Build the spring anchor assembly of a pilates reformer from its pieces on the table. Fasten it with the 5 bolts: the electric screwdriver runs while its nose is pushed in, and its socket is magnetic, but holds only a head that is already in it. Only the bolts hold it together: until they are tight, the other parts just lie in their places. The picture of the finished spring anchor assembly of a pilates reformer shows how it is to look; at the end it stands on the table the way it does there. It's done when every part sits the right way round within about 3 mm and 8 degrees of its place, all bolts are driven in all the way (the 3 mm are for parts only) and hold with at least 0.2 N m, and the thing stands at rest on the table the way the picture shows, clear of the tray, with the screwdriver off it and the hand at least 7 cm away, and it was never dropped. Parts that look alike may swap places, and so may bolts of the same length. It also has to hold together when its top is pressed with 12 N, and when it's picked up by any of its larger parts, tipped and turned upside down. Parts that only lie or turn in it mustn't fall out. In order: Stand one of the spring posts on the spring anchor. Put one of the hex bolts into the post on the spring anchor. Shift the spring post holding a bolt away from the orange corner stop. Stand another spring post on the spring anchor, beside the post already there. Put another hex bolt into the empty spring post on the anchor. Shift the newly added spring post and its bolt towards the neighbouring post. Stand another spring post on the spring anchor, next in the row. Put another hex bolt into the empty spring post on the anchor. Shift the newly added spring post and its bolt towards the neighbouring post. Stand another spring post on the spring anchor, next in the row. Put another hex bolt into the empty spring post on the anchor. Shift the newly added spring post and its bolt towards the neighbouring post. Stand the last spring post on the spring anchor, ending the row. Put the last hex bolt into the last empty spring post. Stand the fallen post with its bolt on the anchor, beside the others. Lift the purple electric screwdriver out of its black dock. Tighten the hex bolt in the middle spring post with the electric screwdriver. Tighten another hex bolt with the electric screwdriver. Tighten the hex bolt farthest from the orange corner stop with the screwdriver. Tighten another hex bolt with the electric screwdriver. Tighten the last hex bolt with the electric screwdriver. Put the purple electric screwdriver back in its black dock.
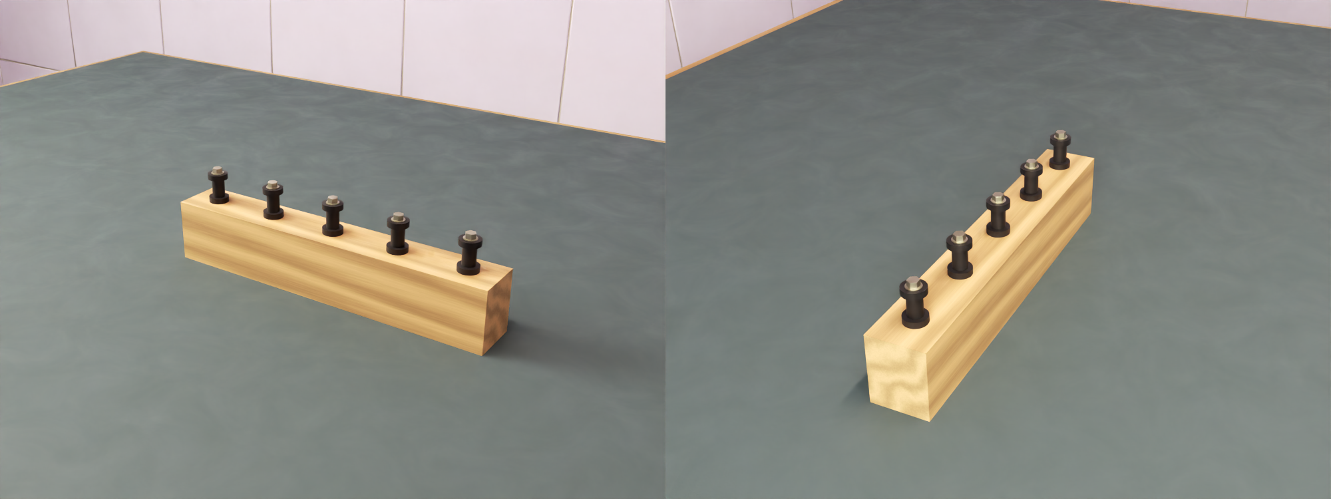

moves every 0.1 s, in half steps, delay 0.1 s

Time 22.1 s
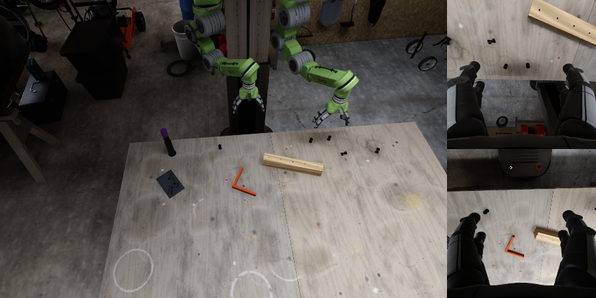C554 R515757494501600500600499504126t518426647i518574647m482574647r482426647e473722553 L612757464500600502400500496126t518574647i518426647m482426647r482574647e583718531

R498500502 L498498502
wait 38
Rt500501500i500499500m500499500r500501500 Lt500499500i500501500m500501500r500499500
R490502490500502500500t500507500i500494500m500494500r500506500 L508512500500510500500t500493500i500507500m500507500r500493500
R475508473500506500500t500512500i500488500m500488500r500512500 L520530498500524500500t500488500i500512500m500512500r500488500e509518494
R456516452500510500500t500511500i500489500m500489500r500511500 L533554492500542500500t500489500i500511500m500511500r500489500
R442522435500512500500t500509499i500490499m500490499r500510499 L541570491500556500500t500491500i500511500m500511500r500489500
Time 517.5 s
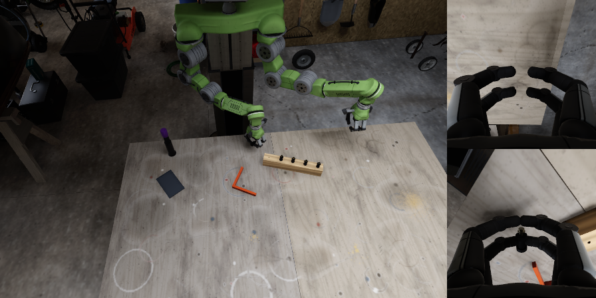C554 R523808475505600503569499428000t518492631i518505631m482512631r482488631e466756527 L647775471502600501495499600016t518516631i518484631m482484631r482516631e589736514

R503472460533538454500
R506468455534524443500
R508468455535516439500
R510468455533510437500
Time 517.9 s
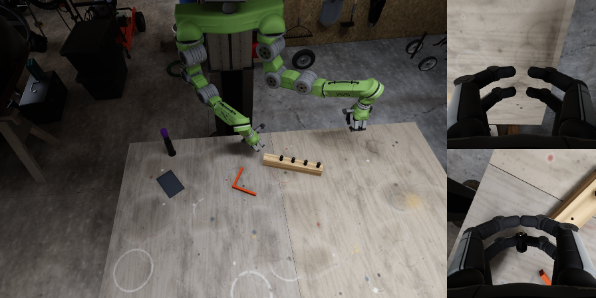C554 R526802468540589521548499412000t518492631i518505631m482512631r482488631e462753521 L646775471502600501495499600016t518516631i518484631m482484631r482516631e589736514

R512470452532508435500
R512470452532508433500
R512470452530508434500
R513472456528508432500
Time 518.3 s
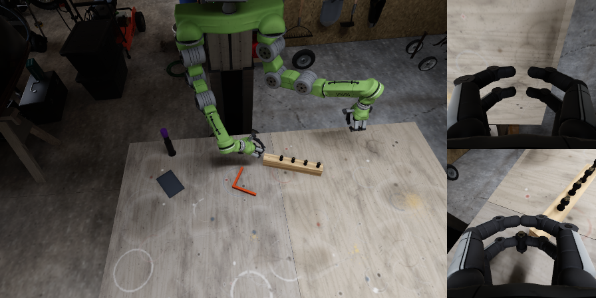C554 R530796459575556535542500409000t518492631i518505631m482512631r482488631e459754511 L647775471502600501495499600016t518516631i518484631m482484631r482516631e589736514

R515472458528510432500
R527484467526510441500
R543500480520508452500e521524456
R547516498511504469500
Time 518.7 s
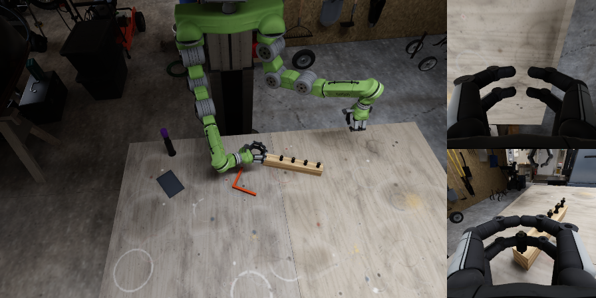C554 R536791451592511537537500407000t518492631i518505631m482511631r482488631e459756499 L646775471502600501495499600016t518516631i518484631m482484631r482516631e589736514

R537520510e519528492
R523512513
hold
hold
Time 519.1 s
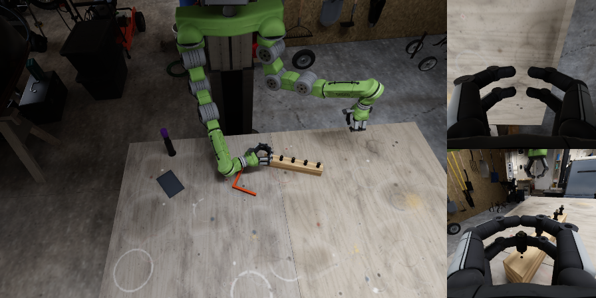C554 R543794451593501536536499407000t518492631i518505631m482511631r482488631e463761495 L647775471502600501495499600016t518516631i518484631m482484631r482516631e589737514

hold
hold
hold
hold
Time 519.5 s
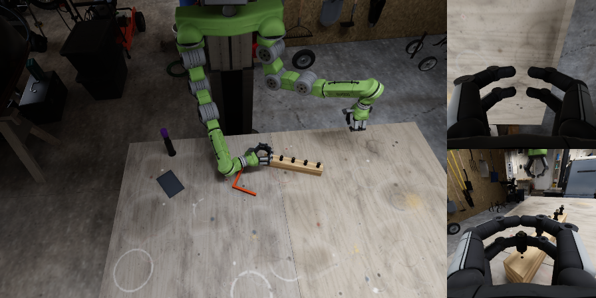C554 R543794452593501536536499407000t518492631i518505631m482511631r482488631e463761496 L647775471502600501495499600016t518516631i518484631m482484631r482516631e589737514

hold
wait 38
R498506502
R503518503e503516497
R503524505
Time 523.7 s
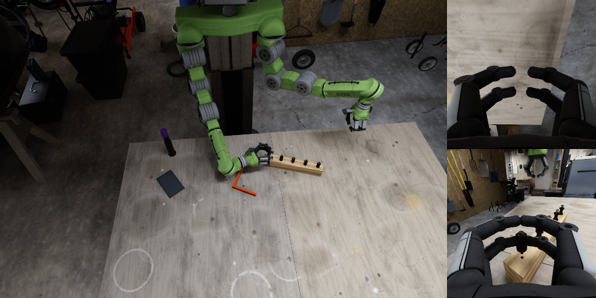C554 R543794452593501536536499407000t518492631i518505631m482511631r482488631e463761496 L647775471502600501495499600016t518516631i518484631m482484631r482516631e589737514

R501520504
R498514502
R498514502
R498510502
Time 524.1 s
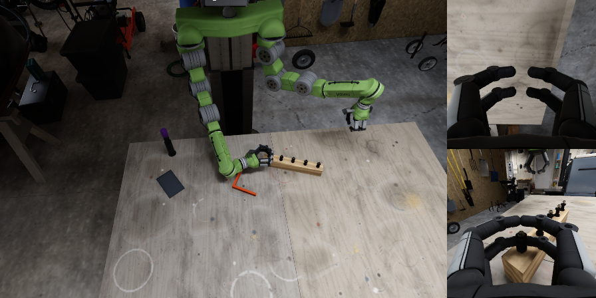C554 R544799452593501536536499407000t518492631i518505631m482511631r482488631e463764495 L647774471502600501495499600016t518516631i518484631m482484631r482516631e589737514

R498506502
R498504502t500501499i500499499m500498499
R498502502t500497499i500503499m500501499r500500499
Rt500493500i500509500m500503500r500497500
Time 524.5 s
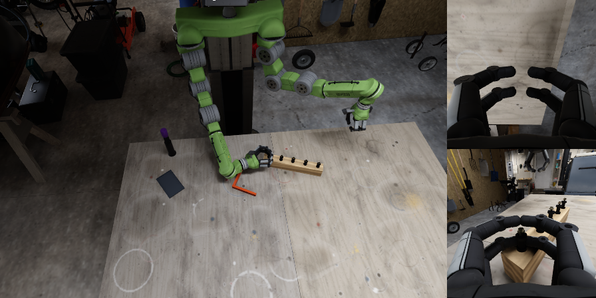C554 R544801452593501536536499407000t518492631i518505631m482511631r482488631e464764494 L647775471502600501495499600016t518516631i518484631m482484631r482516631e589737514

Rt500492501i500510500m500504500r500496500
Rt500495501
hold
R498498502
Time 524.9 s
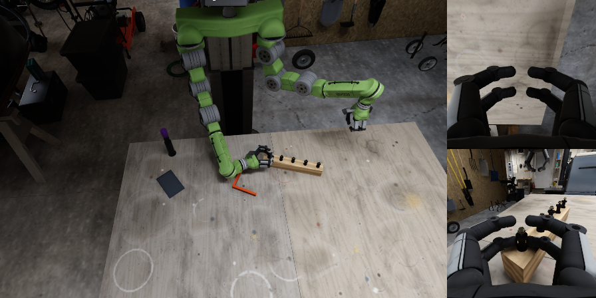C554 R544801452593501536536499407013t518485631i518514630m482515631r482485631e464764494 L647775471502600501495499600016t518516631i518484631m482484631r482516631e589737514

hold
hold
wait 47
R492496500
R478492493e489508498
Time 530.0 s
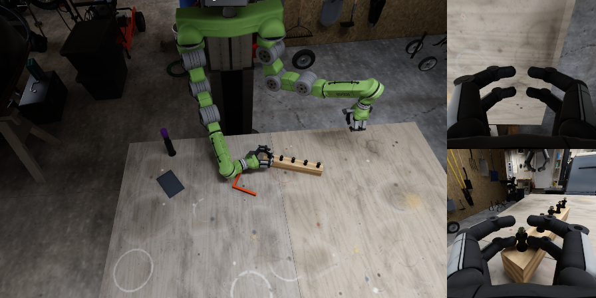C554 R544801452593501536536499407015t518484631i518516630m482516631r482484631e464764494 L647775471502600501495499600016t518516631i518484631m482484631r482516631e589737514

R467482489
R469466489
R476454493
R483454496
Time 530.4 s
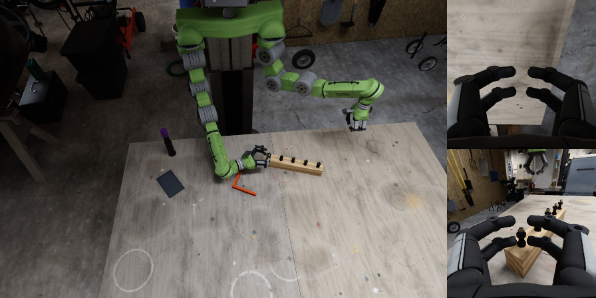C554 R538796450594501535535499406015t518484631i518516630m482516631r482484631e461765495 L646775471502600501495499600016t518516631i518484631m482484631r482516631e589737514

R487466499
hold
R496494501
R498498502
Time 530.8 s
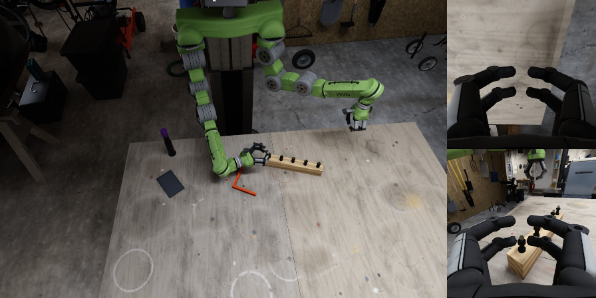C554 R536791449593501536536499407015t518484631i518516630m482516631r482484631e460763496 L647775471502600501495499600016t518516631i518484631m482484631r482516631e589737514

hold
hold
R498496502 L498496502
R498490502 L498490502
R498480502e500486500 L498478502
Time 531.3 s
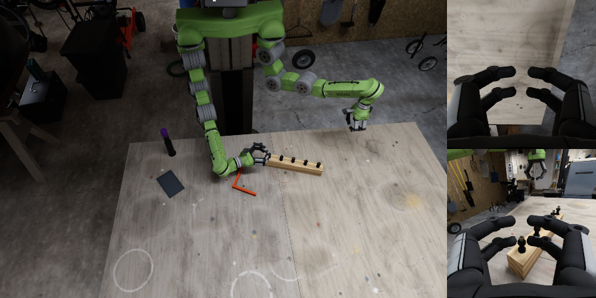C554 R536791449593501536536499407015t518484631i518516630m482516631r482484631e460763496 L647774471502600501495499600016t518516631i518484631m482484631r482516631e589737514

R497468503e500472498 L497466503
R497458503e502458498 L497456503
R497450503e501450496 L497450503
R498442502e501440496 L498440502
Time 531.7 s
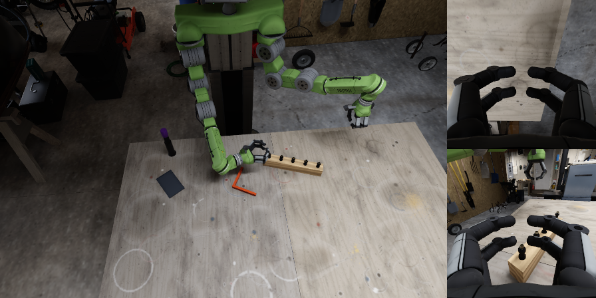C554 R536784449593501536536499407015t518484631i518516630m482516631r482484631e459758497 L646767471502600501495499600016t518516631i518484631m482484631r482516631e589731514

R498434502e501434496 L498434502e502432498
R498430502e502428498 L498428502
R498424502e501424496 L497424503
R498420502e501422496 L497420503
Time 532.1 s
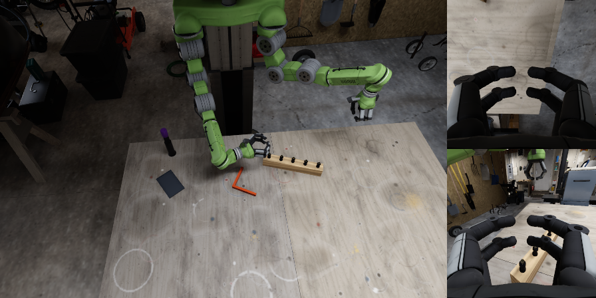C554 R536770449593501536536499407015t518484631i518516630m482516631r482484631e459745497 L647754471502600501495499600016t518516631i518484631m482484631r482516631e589718514

R498420502e501422496 L498420500e502420498
R497422503e501422496 L498422502
R497426503e501424496 L498424502
R498428502e501428496 L497428503
